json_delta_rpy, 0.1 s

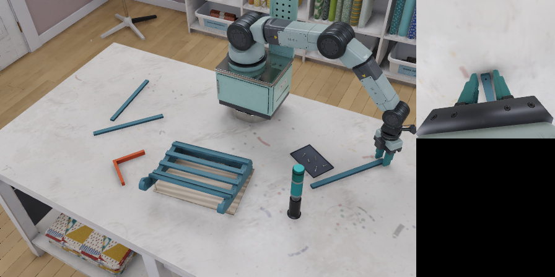R 68 576 18, 0 0 -100, 62 78 0, 34. Camera 1338 678 1272, -59 -41 -69, -51 85 -7

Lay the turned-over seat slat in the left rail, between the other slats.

{"arm": {"position": {"x": 0.1, "y": 0.0, "z": 1.0}}}
